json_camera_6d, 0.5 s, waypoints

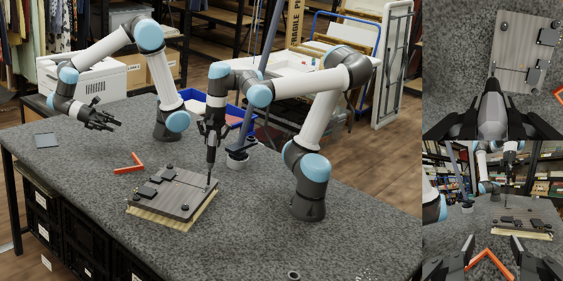R -410 -63 1925, 92 38 -7, -23 41 -88, 60. L 6 1 1730, -9 90 43, -97 -18 17, 32. Camera 1032, 9 -89 -44
{"right": {"position": [-0.410, -0.063, 1.925], "rotation": [0.309, -0.829, -0.466, -0.234, 0.409, -0.882], "gripper": 0.060}, "left": {"position": [0.006, 0.001, 1.730], "rotation": [-0.232, 0.398, -0.887, -0.969, -0.177, 0.174], "gripper": 0.032}}

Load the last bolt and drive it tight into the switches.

{"right": {"position": [-0.410, -0.063, 1.925], "rotation": [0.308, -0.829, -0.466, -0.232, 0.409, -0.882], "gripper": 0.060}, "left": {"position": [0.005, 0.004, 1.732], "rotation": [-0.232, 0.398, -0.888, -0.969, -0.177, 0.174], "gripper": 0.022}}
